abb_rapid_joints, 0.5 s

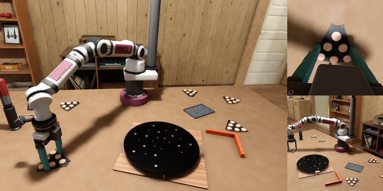R joints 37 71 47 -20 74 -130, 441 -337 15, 0 0 -100, 95 -31 0, 67. Camera 951 -117 520, -88 16 -46, 16 99 4
MoveAbsJ [37.3,70.7,46.9,-20.5,73.6,-129.7], vmax, fine, tool0;
g_MoveTo 67.0;

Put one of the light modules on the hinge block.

MoveAbsJ [37.3,70.6,46.9,-20.5,73.8,-129.7], vmax, fine, tool0;
g_MoveTo 46.4;
